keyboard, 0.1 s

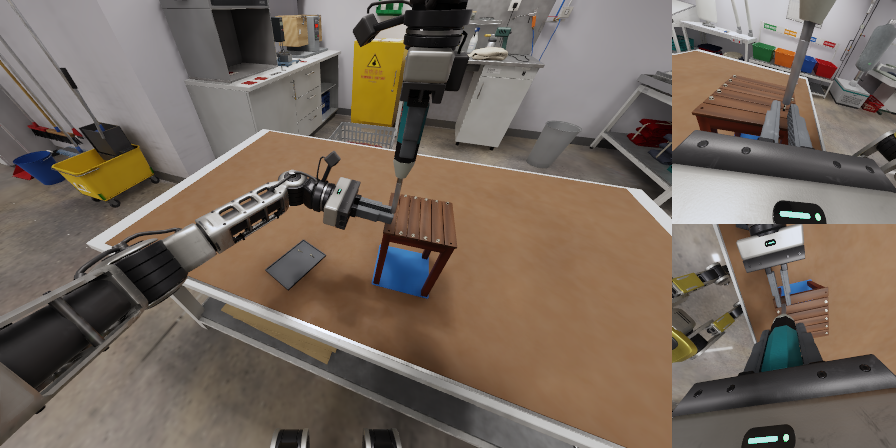R 114 153 339, 1 100 0, 27 0 96, 34. L 105 305 343, 95 11 -29, -30 0 -96, 12. Base. Head 0 44. Camera 529, 0 70 72, 100 0 0

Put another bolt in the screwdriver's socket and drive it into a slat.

R> r1 x33 L> x1
